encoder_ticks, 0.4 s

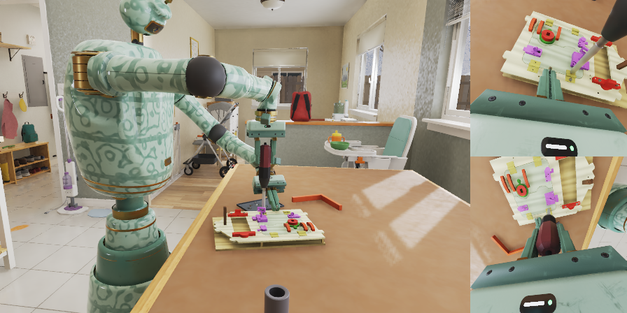R joints 95 19 -95 89 120 -103 -3, 488 -56 207, 0 -1 -100, -96 -26 1, 34. L joints 45 22 -64 74 95 -37 139, 525 -12 38, 28 -78 -56, -94 -34 1, 2. Torso joints 338. Base. Camera 536 -992 410, -15 97 -20, 99 15 0
3123,2264,971,3065,3413,879,2018,34,2561,2299,1318,2891,3125,1626,3633,2,338,0,0,2048

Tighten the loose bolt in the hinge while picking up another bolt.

3119,2263,971,3062,3408,882,2014,24,2562,2294,1313,2878,3123,1621,3632,0,338,0,0,2048
